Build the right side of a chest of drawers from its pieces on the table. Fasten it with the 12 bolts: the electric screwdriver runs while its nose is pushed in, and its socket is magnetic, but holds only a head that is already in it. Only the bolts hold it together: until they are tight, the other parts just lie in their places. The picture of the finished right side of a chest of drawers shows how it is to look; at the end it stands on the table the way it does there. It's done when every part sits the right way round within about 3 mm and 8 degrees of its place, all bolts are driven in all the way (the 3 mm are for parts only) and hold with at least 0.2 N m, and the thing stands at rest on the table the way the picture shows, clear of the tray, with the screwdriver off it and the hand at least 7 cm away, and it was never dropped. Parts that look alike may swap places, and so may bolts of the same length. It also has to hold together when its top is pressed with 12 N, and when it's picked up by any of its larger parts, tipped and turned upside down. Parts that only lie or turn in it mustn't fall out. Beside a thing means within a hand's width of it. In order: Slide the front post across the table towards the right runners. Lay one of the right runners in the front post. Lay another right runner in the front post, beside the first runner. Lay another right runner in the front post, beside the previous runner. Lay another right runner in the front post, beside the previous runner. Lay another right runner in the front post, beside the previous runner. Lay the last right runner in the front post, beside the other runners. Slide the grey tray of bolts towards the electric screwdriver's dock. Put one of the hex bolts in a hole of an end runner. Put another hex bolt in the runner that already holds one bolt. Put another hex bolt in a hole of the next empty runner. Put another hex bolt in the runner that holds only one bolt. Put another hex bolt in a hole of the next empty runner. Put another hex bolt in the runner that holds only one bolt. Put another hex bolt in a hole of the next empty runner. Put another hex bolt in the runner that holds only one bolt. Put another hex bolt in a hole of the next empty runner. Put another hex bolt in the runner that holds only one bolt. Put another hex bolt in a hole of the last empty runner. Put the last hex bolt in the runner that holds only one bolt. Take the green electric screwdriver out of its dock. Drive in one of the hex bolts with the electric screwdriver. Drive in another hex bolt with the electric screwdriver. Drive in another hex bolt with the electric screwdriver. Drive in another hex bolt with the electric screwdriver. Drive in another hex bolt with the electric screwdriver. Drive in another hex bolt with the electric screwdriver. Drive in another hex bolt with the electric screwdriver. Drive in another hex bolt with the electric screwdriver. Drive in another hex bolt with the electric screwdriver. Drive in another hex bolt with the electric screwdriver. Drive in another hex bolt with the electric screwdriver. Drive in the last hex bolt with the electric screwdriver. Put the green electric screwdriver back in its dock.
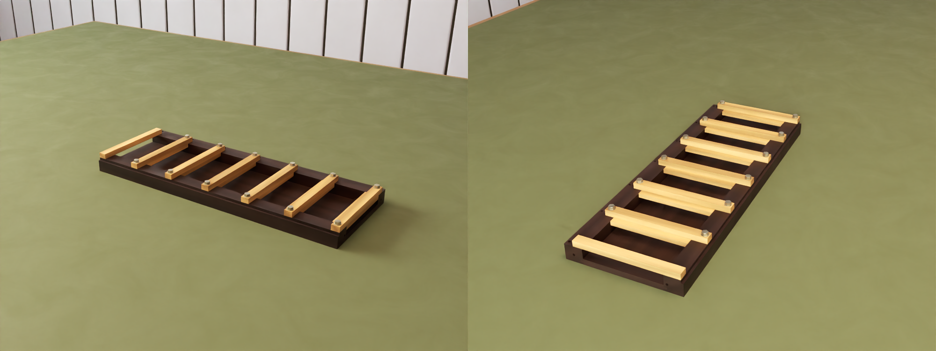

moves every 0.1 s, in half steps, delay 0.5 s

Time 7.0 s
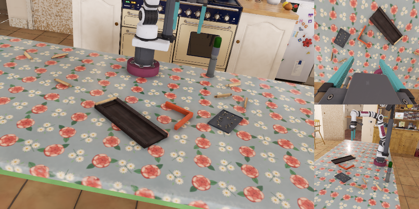C531 R537575515500600500401500515080

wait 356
R500496500
R500484500
R497480498500498500497
R492486494502492501500
R481508489503484502491
R468544483504476505500
R460572480504470505491
R458584476505468503500
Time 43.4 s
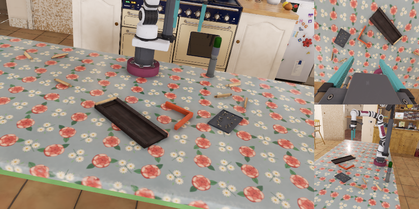C531 R537573515500600500401500515077

R458586476505468503491
R455586477503470502500
R452588477503470499491
R454590479501470498500
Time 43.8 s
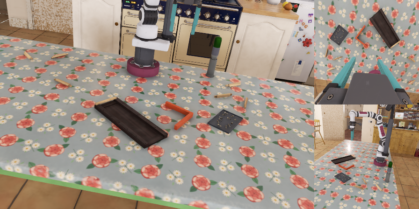C531 R531581511497600503400497497059

R457590478499472497494
R456588475499474497500
R456586475497474498500
R457584478495474497500
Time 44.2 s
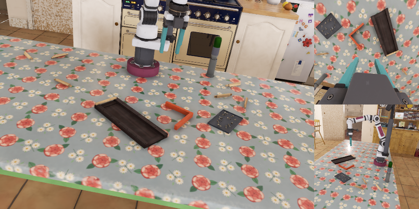C531 R521601506495600507404497474041

R454584479495476497500
R453586480495478497500
R455584481494478498503
R459580482491480499500
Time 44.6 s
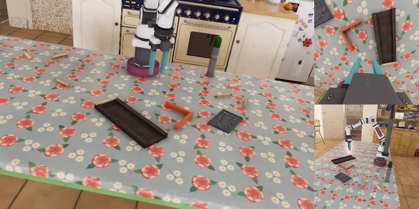C531 R512620501496600506411500454035

R470566487493484500496
R483544493496492499500
R492524497497496501500
R497510498497498501506
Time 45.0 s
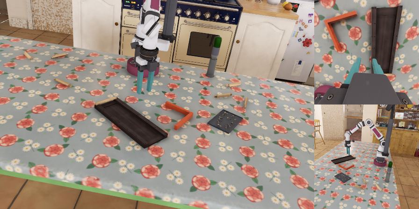C531 R502639497499600504421501439038

hold
R500500500
hold
hold
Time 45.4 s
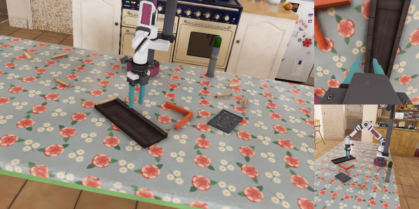C531 R497650495499600501426500433034

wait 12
R500508500
R500516500
R498522499
R498528499500502500500
R500526500
R500520500
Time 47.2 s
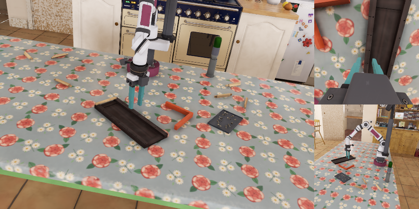C531 R497651495499600500426499433034

R500512500
hold
R500500500
R500500500500500500466
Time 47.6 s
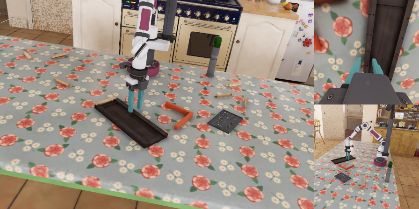C531 R497656495499600500426500433034

R500500500
hold
hold
hold
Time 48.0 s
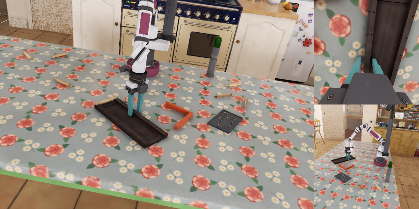C531 R497658495499600500425500433034

hold
hold
hold
hold
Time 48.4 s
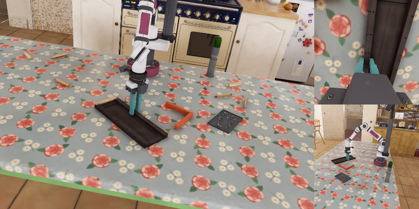C531 R497658495499600500426500433017

hold
R499500502
R497500505
R494500515
R491500523
R489502531
R485502540
R482502548
R483502549
R484502545
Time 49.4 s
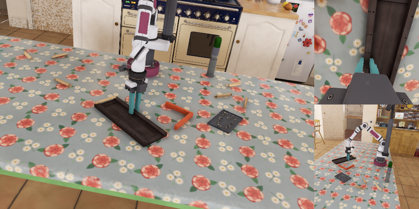C531 R496658498500600500425500433017

R487502537
R490502529503498502500
R494502520
R497502512
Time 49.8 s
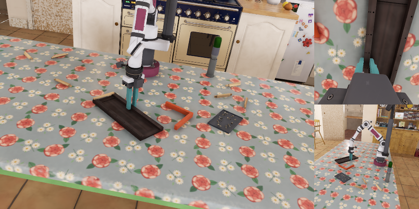C531 R492658507500600499425499433017

hold
hold
hold
hold
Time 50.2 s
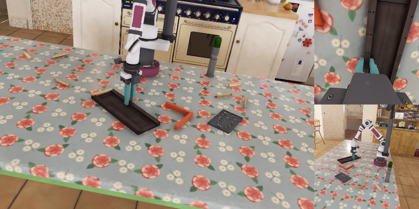C531 R490658513500600500426499433018

hold
hold
hold
hold
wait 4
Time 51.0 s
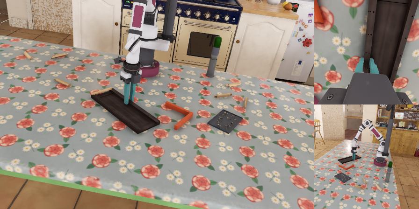C531 R490658514499600500426500433017

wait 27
R500502500500500500515
hold
hold
hold
hold
hold
R498494499
R499486497
R494476498
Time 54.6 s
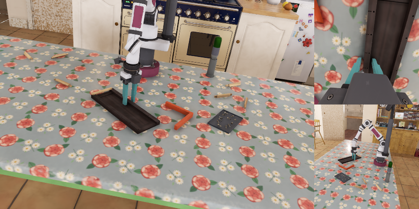C531 R490658514499600500426500433032

R483468503503498499500
R463470509506496499503
R435482514508492498500
R417490519511490498500
R411496524511490498496
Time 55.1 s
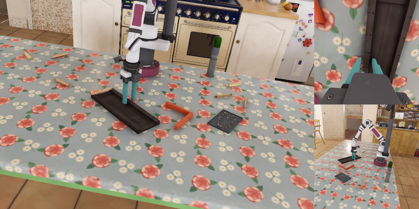C531 R489655514499600500426500433032

R409498528511490498495
R409500530511488498500
R408500532511490498500
R409500535509490497500
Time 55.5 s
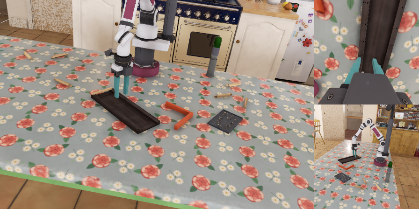C531 R477651517501600506430505429035

R410498536508490496500
R413498540508490496500
R415498544508490496500
R416496545506492495500
